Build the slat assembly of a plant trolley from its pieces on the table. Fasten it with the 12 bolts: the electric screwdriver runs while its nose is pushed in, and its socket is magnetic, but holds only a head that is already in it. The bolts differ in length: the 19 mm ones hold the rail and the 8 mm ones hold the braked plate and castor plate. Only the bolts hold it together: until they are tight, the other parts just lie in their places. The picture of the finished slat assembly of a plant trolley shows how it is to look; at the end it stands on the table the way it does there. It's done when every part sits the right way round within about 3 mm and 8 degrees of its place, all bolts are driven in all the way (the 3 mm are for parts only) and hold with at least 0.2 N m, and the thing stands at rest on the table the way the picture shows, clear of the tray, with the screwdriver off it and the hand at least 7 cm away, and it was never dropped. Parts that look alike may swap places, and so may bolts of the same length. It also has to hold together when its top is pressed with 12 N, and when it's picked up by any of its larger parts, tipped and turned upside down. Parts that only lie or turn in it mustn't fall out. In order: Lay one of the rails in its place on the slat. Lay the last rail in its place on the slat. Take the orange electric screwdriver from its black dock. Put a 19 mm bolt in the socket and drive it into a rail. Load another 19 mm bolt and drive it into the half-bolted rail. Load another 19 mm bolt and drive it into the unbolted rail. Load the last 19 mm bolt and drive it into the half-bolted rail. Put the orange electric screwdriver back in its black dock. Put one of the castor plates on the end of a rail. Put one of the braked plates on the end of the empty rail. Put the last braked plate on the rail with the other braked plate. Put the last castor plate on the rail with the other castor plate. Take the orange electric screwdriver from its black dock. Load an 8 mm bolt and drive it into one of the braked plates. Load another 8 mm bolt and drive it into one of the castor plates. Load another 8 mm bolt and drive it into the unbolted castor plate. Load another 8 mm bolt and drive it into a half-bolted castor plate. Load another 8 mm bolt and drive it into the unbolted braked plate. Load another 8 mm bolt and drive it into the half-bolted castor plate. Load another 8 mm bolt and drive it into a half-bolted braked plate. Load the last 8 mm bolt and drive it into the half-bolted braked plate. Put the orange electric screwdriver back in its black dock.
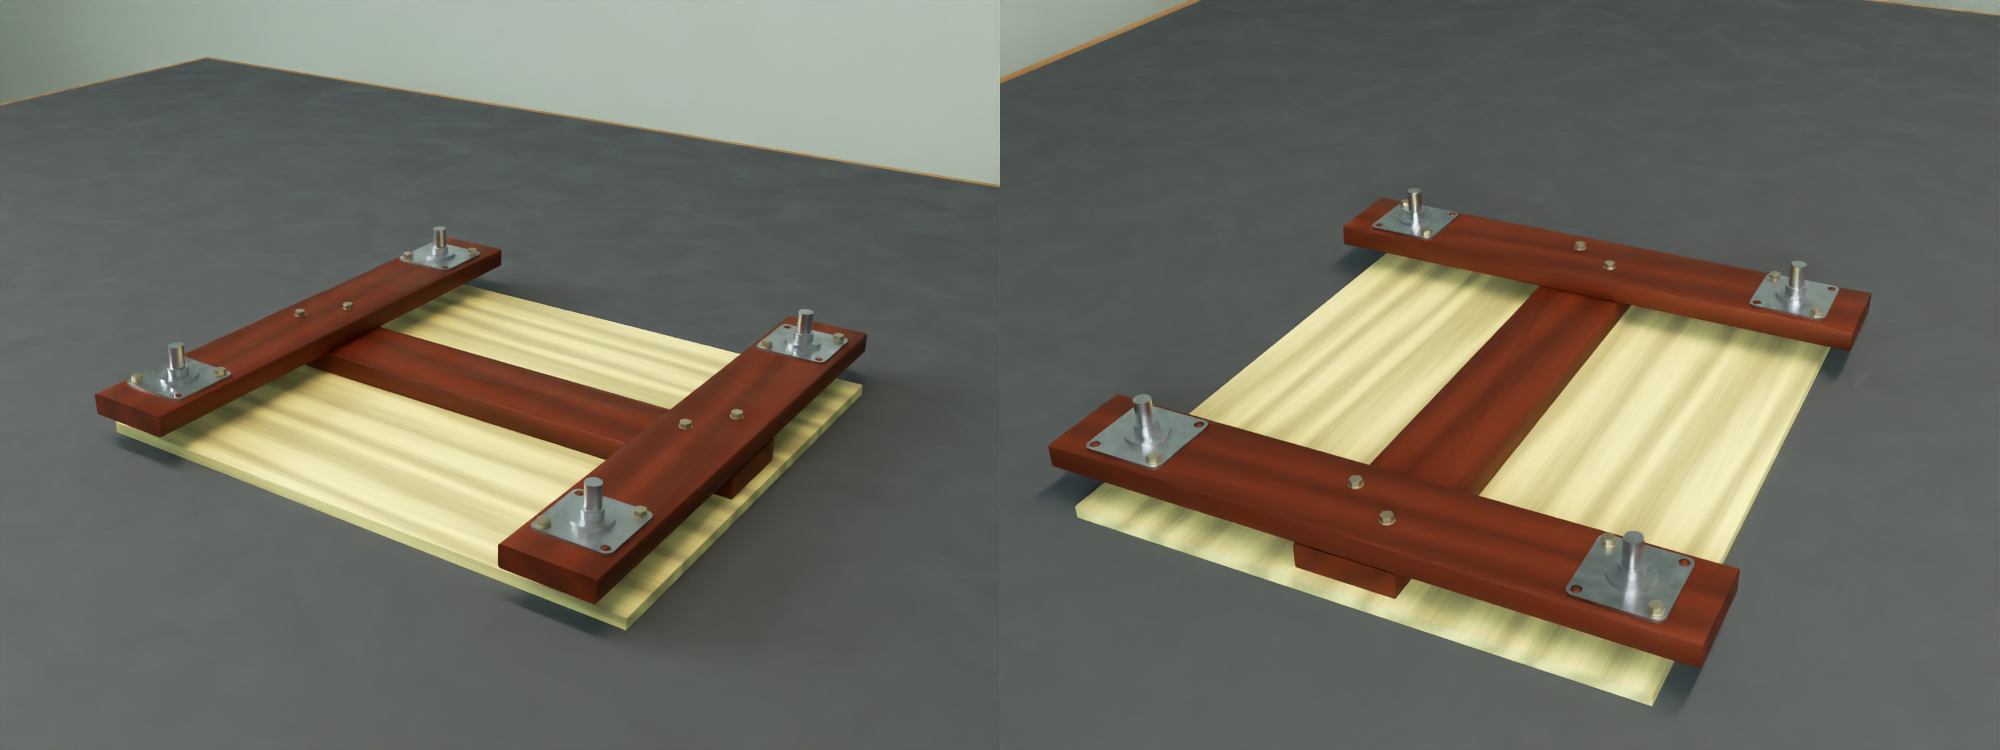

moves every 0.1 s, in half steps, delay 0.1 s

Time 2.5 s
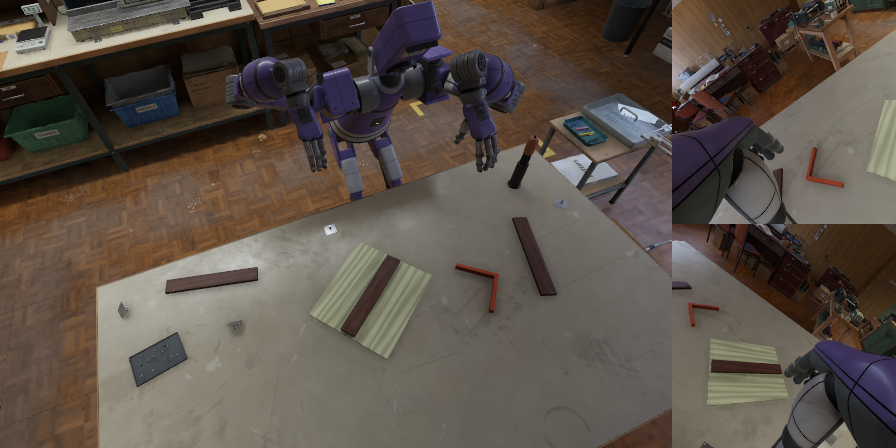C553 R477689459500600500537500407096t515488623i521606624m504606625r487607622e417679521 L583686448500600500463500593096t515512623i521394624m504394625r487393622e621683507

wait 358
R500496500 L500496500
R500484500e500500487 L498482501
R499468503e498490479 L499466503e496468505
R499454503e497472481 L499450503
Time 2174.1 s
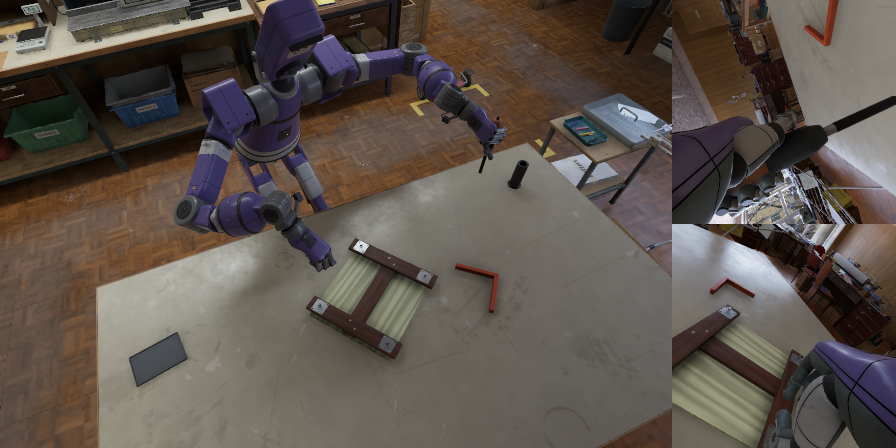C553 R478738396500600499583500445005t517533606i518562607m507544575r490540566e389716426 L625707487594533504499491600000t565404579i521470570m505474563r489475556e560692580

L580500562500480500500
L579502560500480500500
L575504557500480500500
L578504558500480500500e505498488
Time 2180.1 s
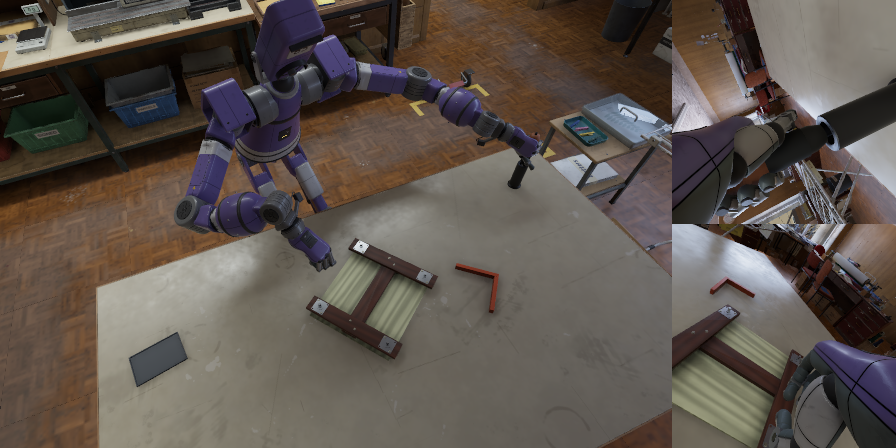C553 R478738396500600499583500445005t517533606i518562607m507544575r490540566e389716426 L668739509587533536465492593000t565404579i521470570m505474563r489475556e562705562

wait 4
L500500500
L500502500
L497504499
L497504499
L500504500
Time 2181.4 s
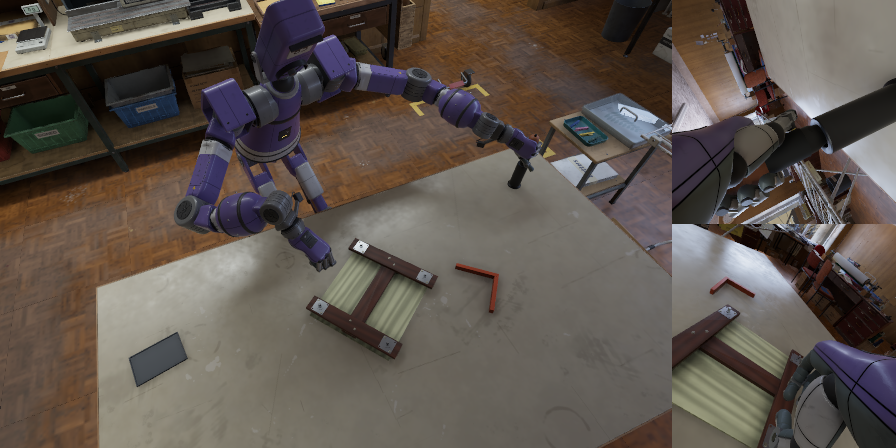C553 R478738396500600499583500445005t517533606i518562607m507544575r490540566e389716426 L668741509587533536465492593000t565404579i521470570m505474563r489475556e562706562

L500506500
L497506499
L497506499
L500498500
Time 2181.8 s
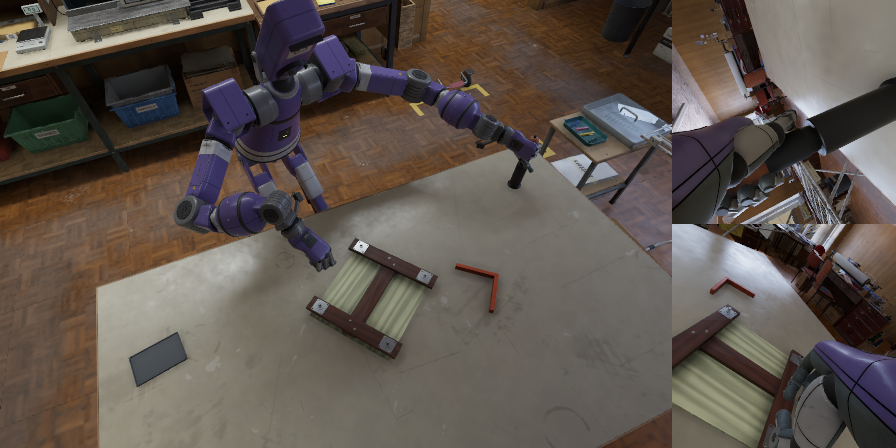C553 R478738396500600499583500445005t517533606i518562607m507544575r490540566e389716426 L668742510587533536465492593000t565404579i521470570m505474563r489475556e562707561

L499498498
hold
hold
hold
hold
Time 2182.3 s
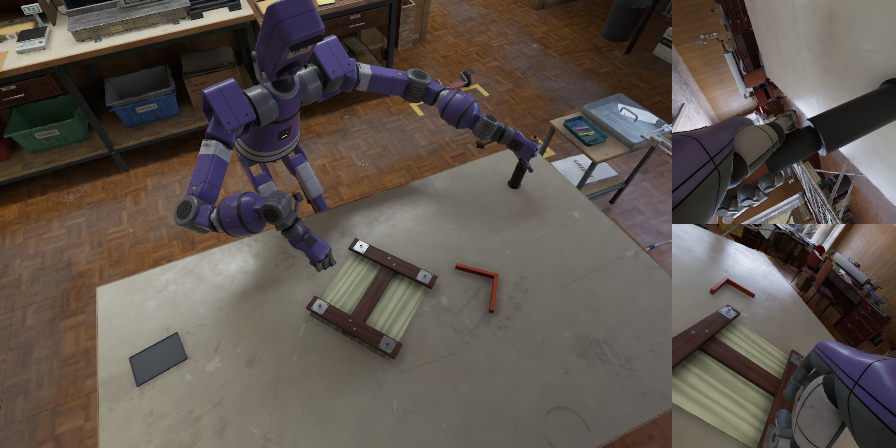C553 R478738396500600499583500445005t517533606i518562607m507544575r490540566e389716426 L668742510587533536465492593000t565404579i521470570m505474563r489475555e562707561

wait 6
L497500499500500500500m500498495
Li500495508m500495510r500496511
Li500477526m500478533r500482533
Li501459530m500451545r499457546
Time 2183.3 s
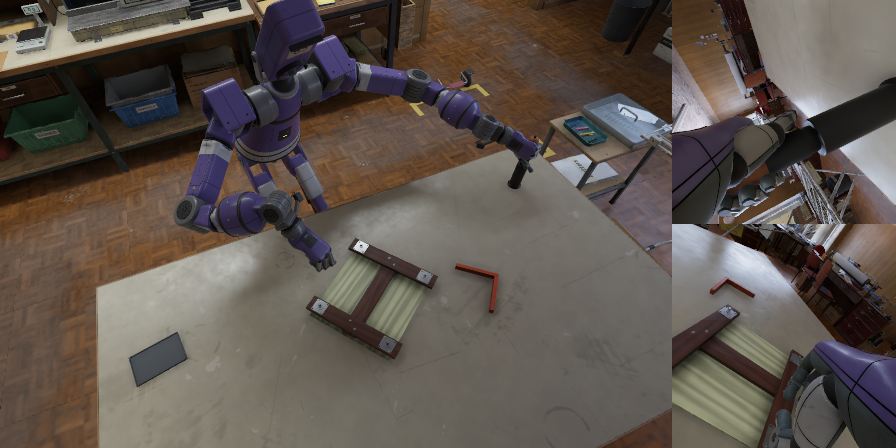C553 R478738396500600499583500445005t517533606i518562607m507544575r490540566e389716426 L668742510588533536465492593000t565404579i521468575m505473568r489474562e562707561

Li501458524m499447535r498448536
Li502468511m499463516r498462518
Li501486504m500486504r499485505
Li501494501m500494501r500496501
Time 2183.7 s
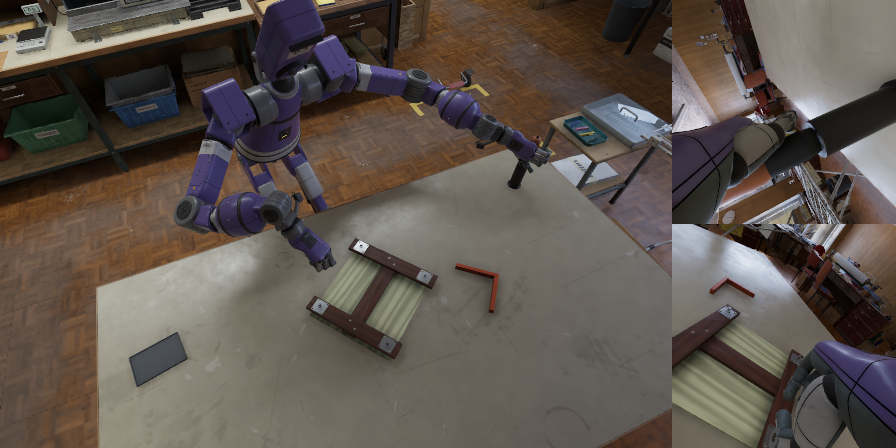C553 R478738396500600499583500445005t517533606i518562607m507544575r490540566e389716426 L668743509587533535465492593000t564405580i522425604m505422610r487425605e562707561

L500500500i500499500r500499500
L494500497499500498500
L486498494
L477498490498500496500
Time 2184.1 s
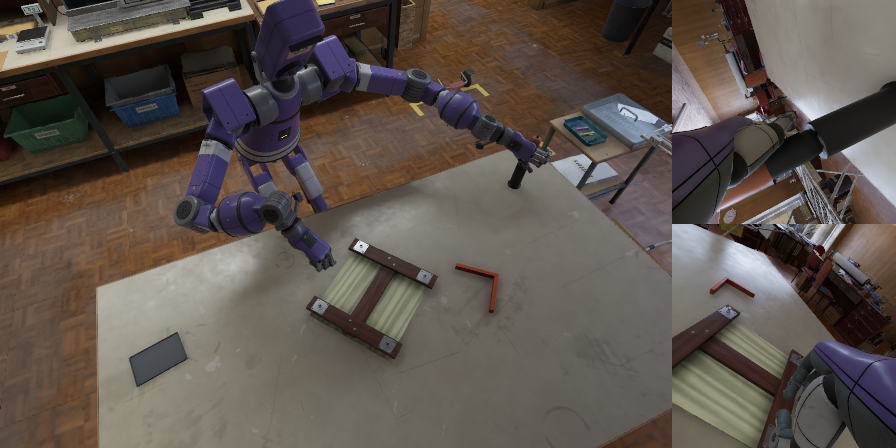C553 R478738396500600499583500445005t517533606i518562607m507544575r490540566e389716426 L667742509588533535465492593000t564405580i523419605m505416611r487422606e562707562

L470496486
L464498478497500499500
L458498468
L454498461
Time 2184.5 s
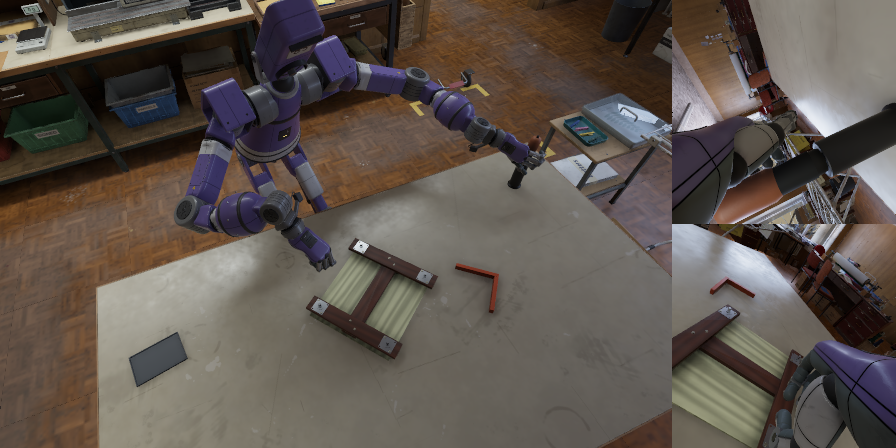C553 R478738396500600499583500445005t517533606i518562607m507544575r490540566e389716426 L660742505588532535465494594000t564405580i523419605m505416611r487422606e561708565

L447496455
L433488458
L420480463
L424454472
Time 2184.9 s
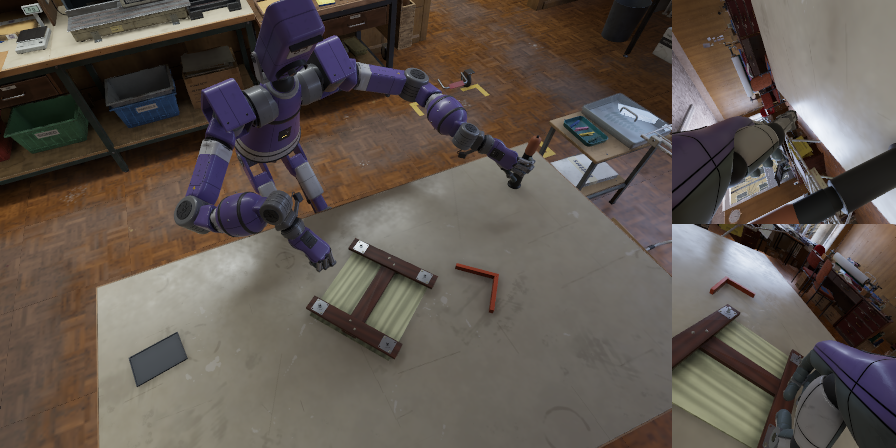C553 R478738396499600499583500445005t517533606i518562607m507544575r490540566e389716426 L649741497588532535465495594000t564405580i523419605m505416611r487422606e561709566

L437426479500498500500
L445410481498498505500e508466507
L448414482496500514500
L440432475492500524500
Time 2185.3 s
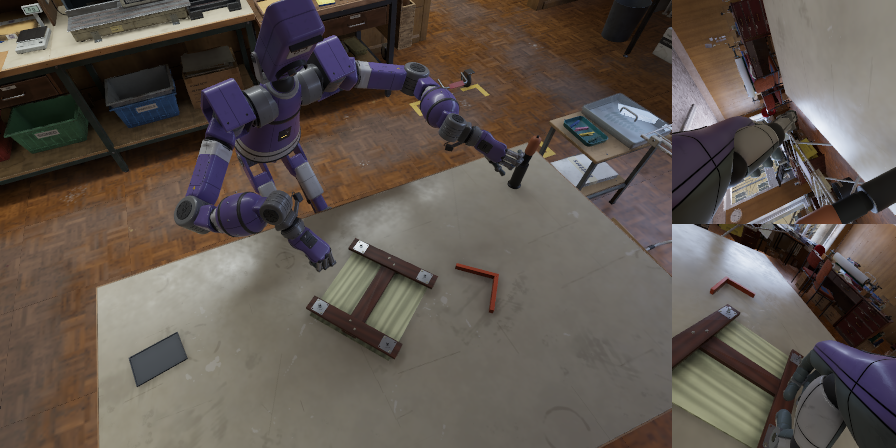C553 R478738396499600499583500445005t517533606i518562607m507544575r490540566e389716426 L633725492587535535465495593000t564405580i523419605m505416611r487422606e562705568

L431454468487500532500
L425472465486500537500
L424480463486500537500
L426482462487502536500
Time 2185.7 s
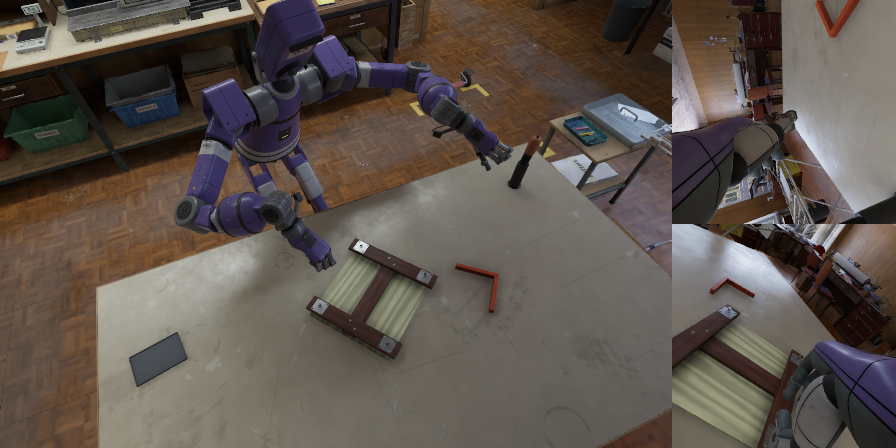C553 R478738396499600499583500445005t517533606i518562607m507544575r490540566e389716426 L618717485577557530467495594000t564405580i523419605m505416611r487422606e563701566

L426480462487502536500
L424482463486500537500e505492466
L426486462486500537500
L428486461486500537500
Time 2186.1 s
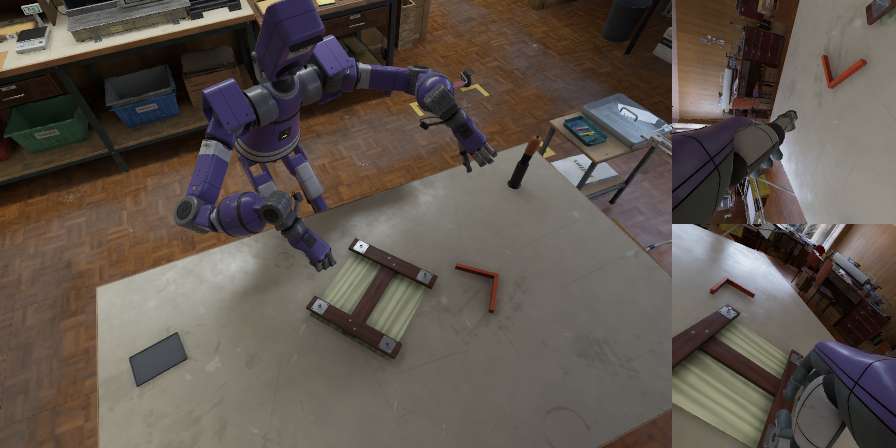C553 R478738396500600499583500445005t517533606i518562607m507544575r490540566e389716426 L601714477559577523469496595000t564405580i523419605m505416611r487422606e564701559

L425486460486502537500
L425486460486502537500
L429486463487500536500
L429486465487500536500
